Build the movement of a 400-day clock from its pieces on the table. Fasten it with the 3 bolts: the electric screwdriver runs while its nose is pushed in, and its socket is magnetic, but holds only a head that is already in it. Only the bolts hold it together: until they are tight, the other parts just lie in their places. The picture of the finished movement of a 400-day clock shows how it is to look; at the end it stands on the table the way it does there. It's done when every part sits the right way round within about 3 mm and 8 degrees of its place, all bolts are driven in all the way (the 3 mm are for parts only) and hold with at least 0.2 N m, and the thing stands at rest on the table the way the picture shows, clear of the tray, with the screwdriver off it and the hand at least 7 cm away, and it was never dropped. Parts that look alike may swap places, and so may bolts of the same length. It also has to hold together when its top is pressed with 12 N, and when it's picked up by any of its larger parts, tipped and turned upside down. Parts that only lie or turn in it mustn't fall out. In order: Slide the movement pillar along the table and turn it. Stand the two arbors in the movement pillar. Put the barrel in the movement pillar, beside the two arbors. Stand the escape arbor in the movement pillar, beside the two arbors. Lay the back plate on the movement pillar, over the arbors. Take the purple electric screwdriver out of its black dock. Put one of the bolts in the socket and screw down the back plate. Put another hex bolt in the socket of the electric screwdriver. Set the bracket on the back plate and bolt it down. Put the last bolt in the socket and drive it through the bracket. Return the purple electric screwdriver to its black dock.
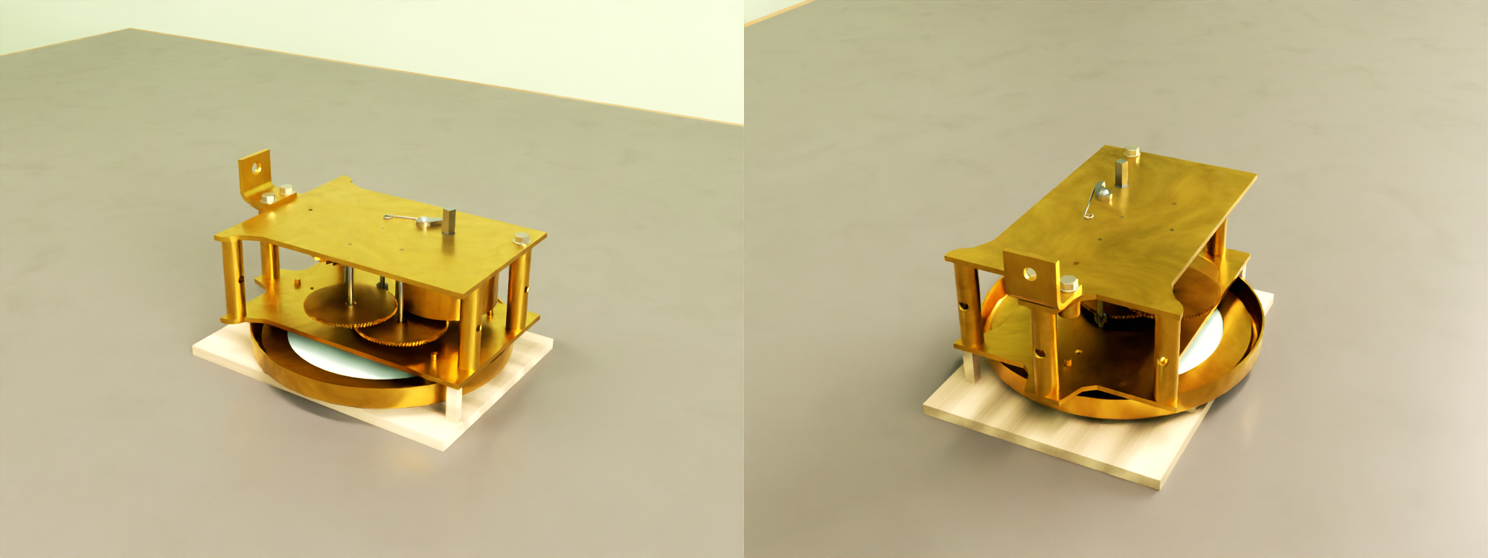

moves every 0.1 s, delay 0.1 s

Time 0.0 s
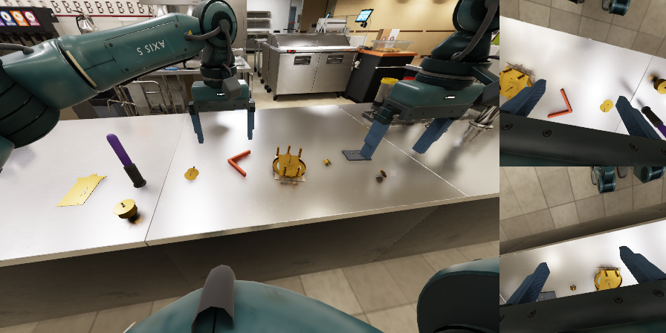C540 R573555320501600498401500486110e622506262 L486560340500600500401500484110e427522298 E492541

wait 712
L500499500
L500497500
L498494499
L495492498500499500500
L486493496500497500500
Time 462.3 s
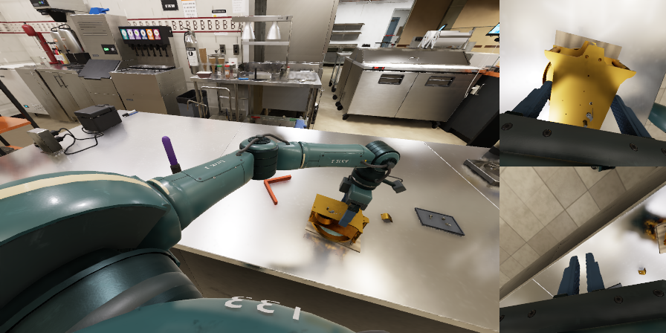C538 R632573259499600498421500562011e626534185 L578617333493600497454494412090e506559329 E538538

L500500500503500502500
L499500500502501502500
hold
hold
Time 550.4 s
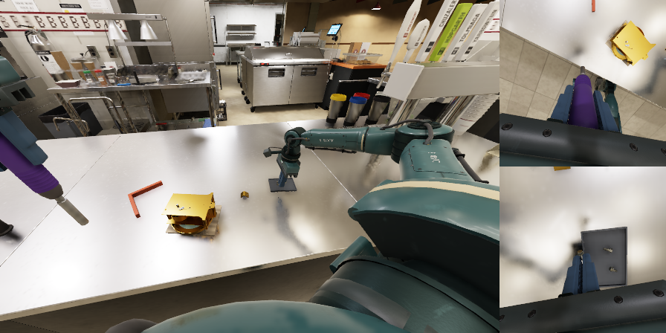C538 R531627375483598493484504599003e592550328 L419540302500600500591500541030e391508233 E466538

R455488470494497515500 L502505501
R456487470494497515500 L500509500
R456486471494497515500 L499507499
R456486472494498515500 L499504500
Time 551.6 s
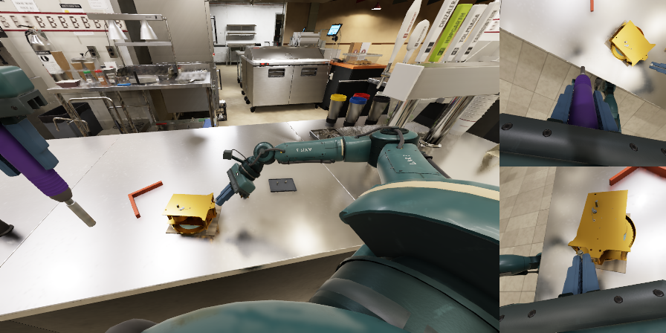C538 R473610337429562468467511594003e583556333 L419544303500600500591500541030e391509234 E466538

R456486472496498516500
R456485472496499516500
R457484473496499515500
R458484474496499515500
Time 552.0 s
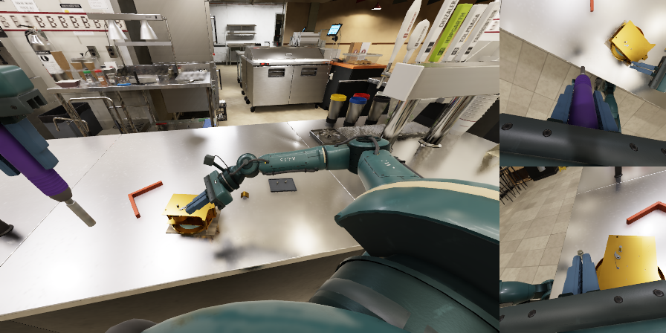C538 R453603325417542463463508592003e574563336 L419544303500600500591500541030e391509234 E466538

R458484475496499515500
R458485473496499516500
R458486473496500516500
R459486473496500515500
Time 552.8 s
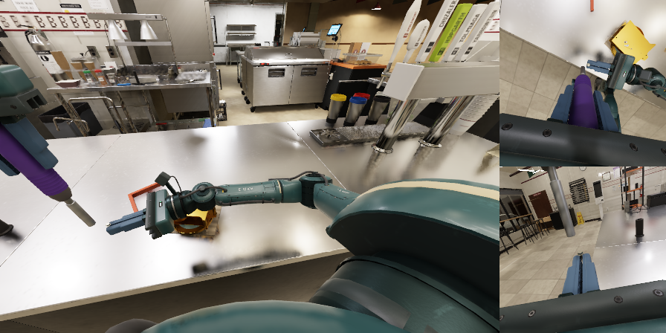C538 R419591303409501458458502591003e546588331 L419544303500600500591500541030e391509234 E466538

R495498497
hold
hold
hold
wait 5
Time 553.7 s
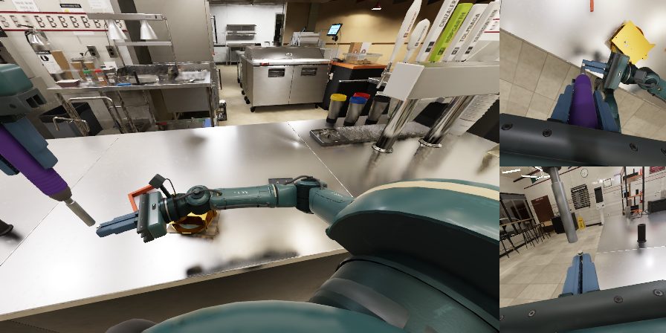C538 R417590302409498459459501591003e543591329 L419544303500600500591500541030e391509234 E466538

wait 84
R500500500500500500509
hold
hold
R500499500500500500509
hold
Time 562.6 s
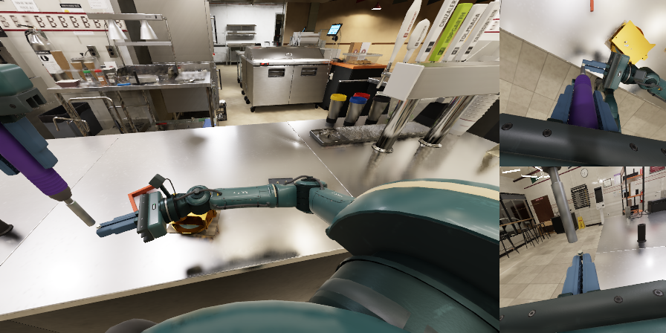C538 R417590302409498459459501591003e543591329 L419544303500600500591500541030e391509234 E466538

hold
R500500500500500500509
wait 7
L500500501
L501504503
L502507505
L501507503
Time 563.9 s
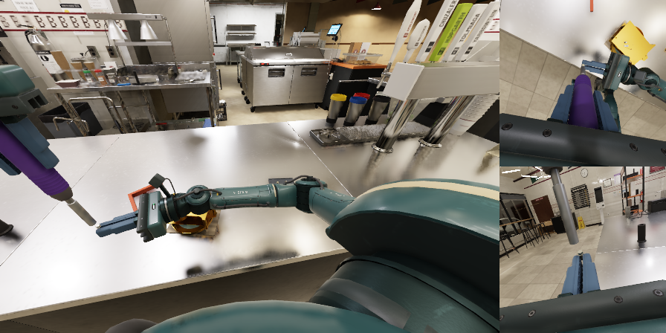C538 R417590302409498459459501591004e543590329 L419545303500600500591500541030e391509234 E466538

L500506500
L500507499
L500506500e499499499
L500505500
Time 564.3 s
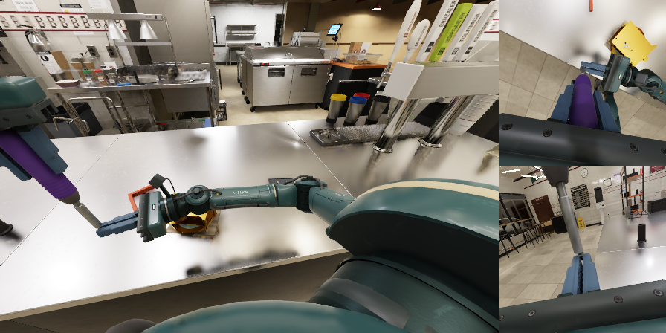C538 R417590302409498459459501591004e543590329 L420548304500600500591500541030e391510235 E466538

L500503499
hold
R500497500500500501509
L500502500
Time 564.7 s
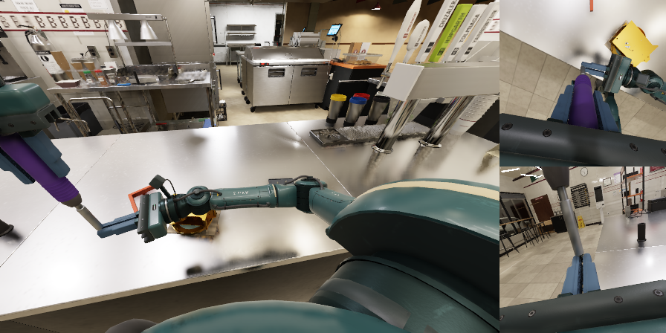C538 R417591302409499459459501591004e543591329 L420549304500600500591500541030e391510235 E466538

L500501500
L499499500
L499496500
L499495499
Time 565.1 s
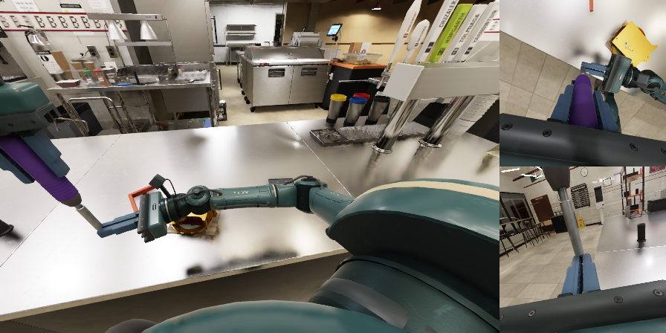C538 R417590302409498459459501591004e543591329 L419549304500600500591500541030e391510234 E466538

L498495499
hold
hold
L500498500
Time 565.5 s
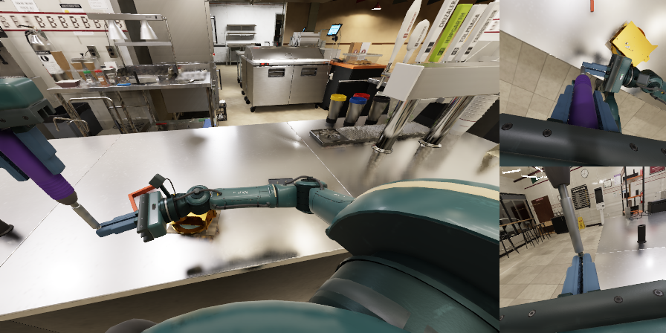C538 R417590302409498459458501591004e543591329 L419548304500600500591500541030e391510234 E466538

hold
hold
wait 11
L500499501
hold
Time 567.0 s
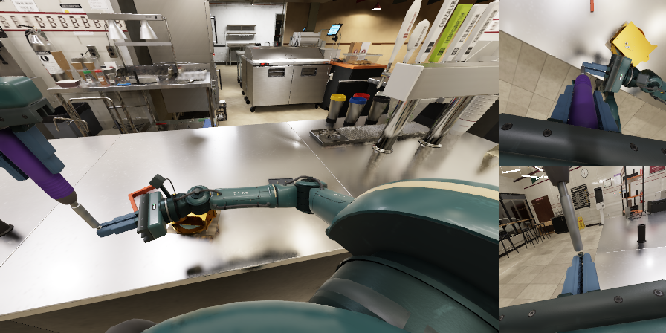C538 R417590302409498459459501591004e543591329 L419547304500600500591500541030e391510234 E466538

hold
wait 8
R500500500500500500490
L501500500
L501502500
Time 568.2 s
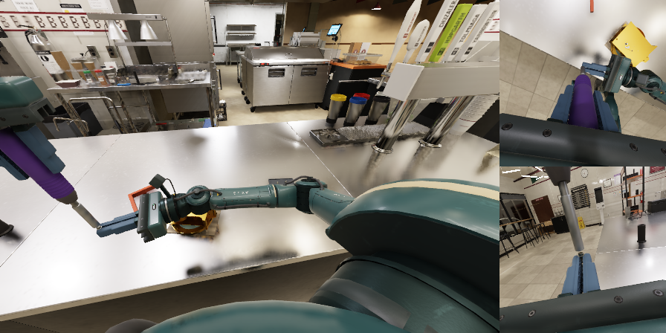C538 R417590302409498459459501591003e543591329 L419547304500600500591500541030e391510234 E466538

L500503500
L499503500
L500503499
L501503499
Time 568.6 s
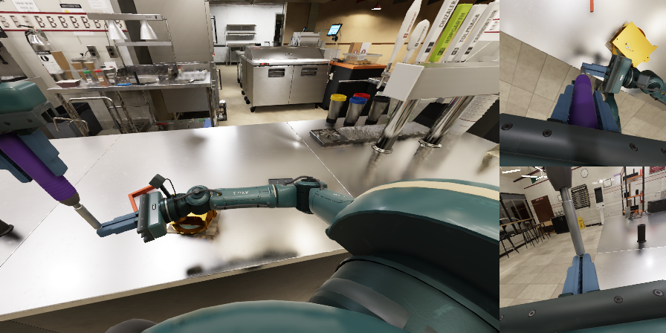C538 R417590302409498459459501591003e543591329 L419549304500600500591500541030e391511234 E466538

L500503500
L500504501
L500504500
L500504500
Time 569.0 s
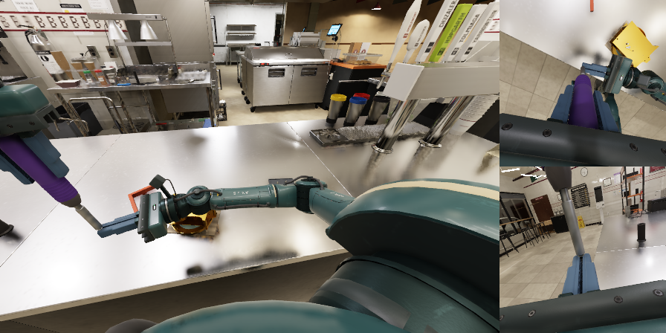C538 R417591302409499459459501591003e543591329 L419550304500600500591500541030e390511234 E466538

R500497499
hold
hold
L500501500
L500498500
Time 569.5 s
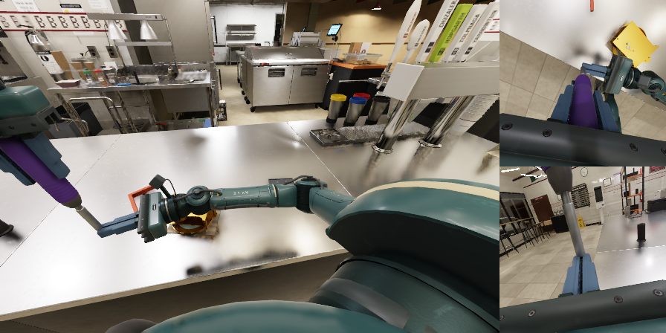C538 R417591302409499459459501591003e543591329 L419550304500600500591500541030e390511234 E466538

L500497500
L501498500
hold
hold
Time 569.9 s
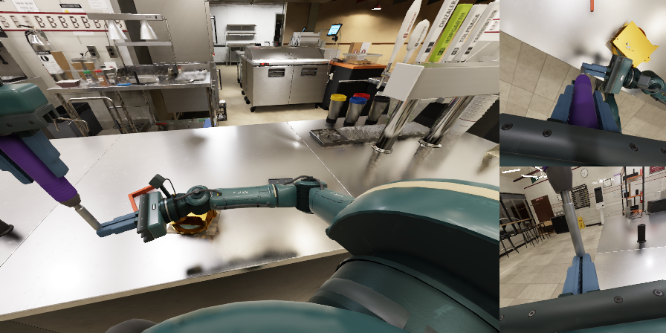C538 R417590302409498459459501591003e543591329 L419549304500600500591500541030e391511235 E466538

L500499500
hold
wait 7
R500501500500500500514
R500501500500500500506
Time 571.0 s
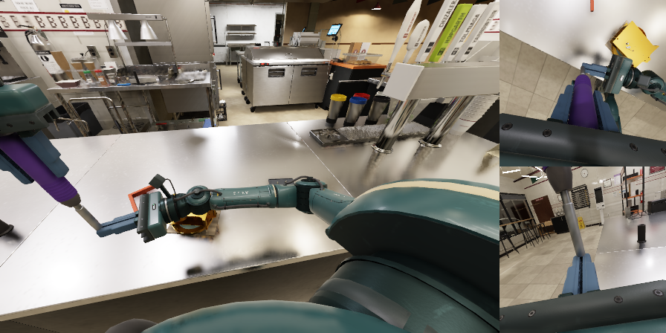C538 R417590302409498459459501591003e543591329 L419549304500600500591500541030e391511235 E466538

L500498499
hold
hold
L500499500
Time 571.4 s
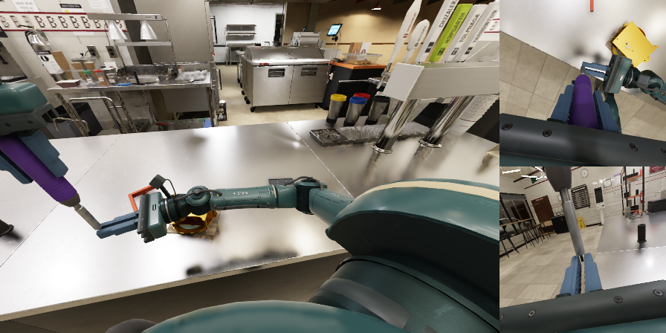C538 R417590302409498459459501591007e543591329 L419549304500600500591500541030e390511234 E466538

hold
L500496500
L500493500
L500491500
L500489501
L501489501
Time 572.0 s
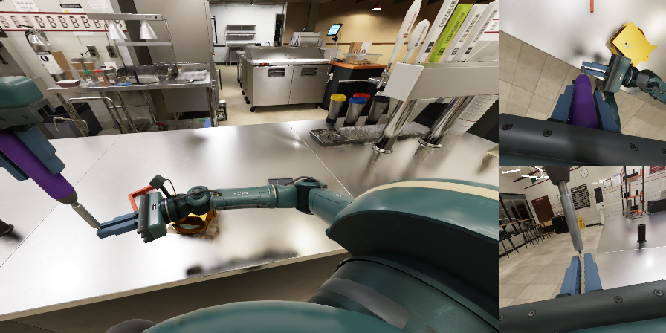C538 R417590302409498459459501591007e543591329 L419547304500600500591500541030e391510234 E466538

L501490500
L500493500
hold
hold
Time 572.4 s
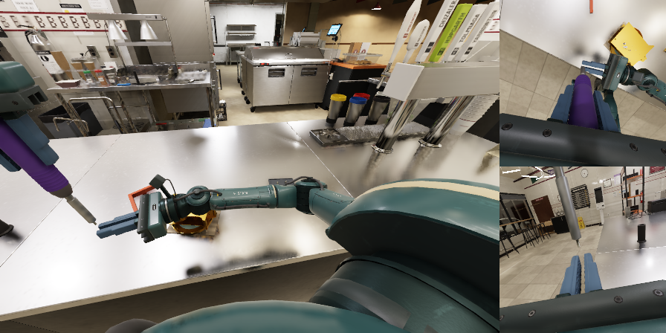C538 R417590302409498459459501591007e543591329 L419543304500600500591500541030e392508235 E466538

hold
hold
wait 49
R500500500500500500507
R502500500
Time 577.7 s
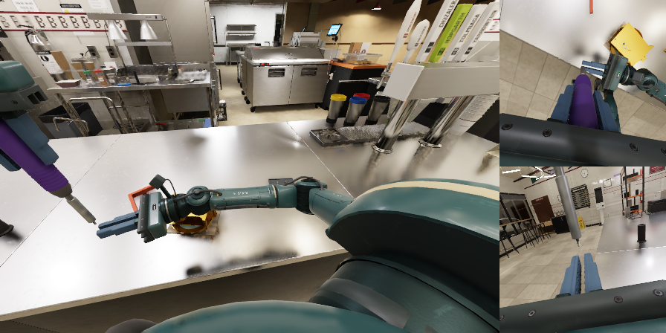C538 R417590302409498459459501591007e543591329 L419543304500600500591500541030e392508235 E466538

R505500501
R511498505 L500501502
R516496507 L500503505
R518494509501500499500 L498509513
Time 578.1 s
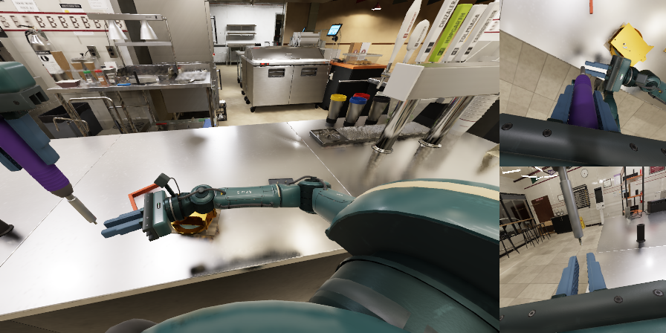C538 R421590303409498459459501591014e546591329 L419544305500600500591500541030e392509235 E466538

R519492510503500498500 L496516521
R521493514506500495500 L495524529
R525497516510499491500 L495528535
R531501520513499488500 L495529538
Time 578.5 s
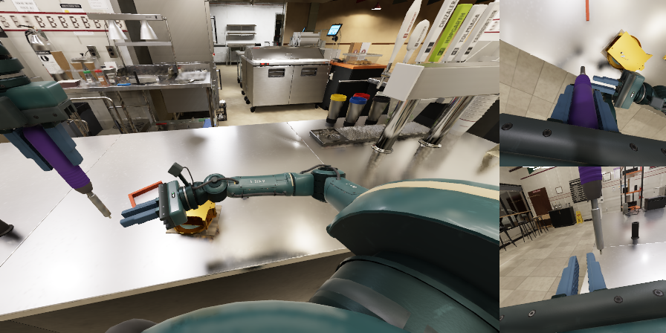C538 R430587308409506459459497591014e554584333 L417552315500600500591500541030e394512242 E466538

R537505524515498485500 L494528538
R541506525517497484500 L494524534
R542505526517496484500 L495520529
R541505526517496484500 L497513520
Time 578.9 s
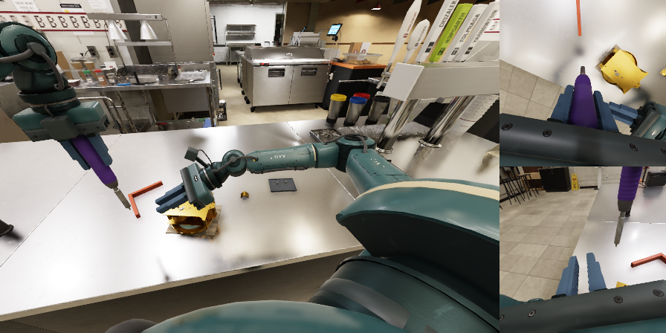C538 R446589319415535461454485587014e567563339 L414564330500600500591500541030e401519254 E466538

R540505526516495483500 L498506511
R541504526516494483500 L499501504
R542504527516493483500 L500500501
R542505526515493483500
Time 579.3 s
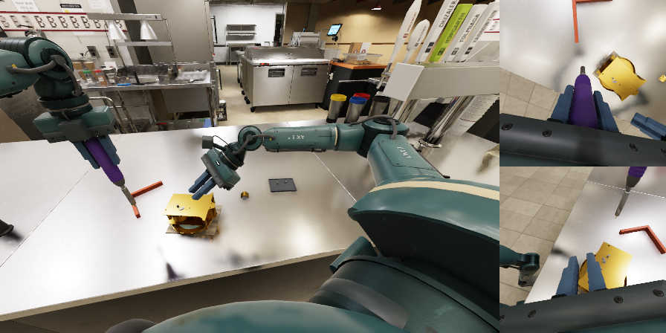C538 R464591330429563467443477579014e577552337 L414567335500600500591500541030e405522259 E466538

R543506527515493482500 L500499500
R543506527514492482500
R543505528513491482500
R543504528513491481500
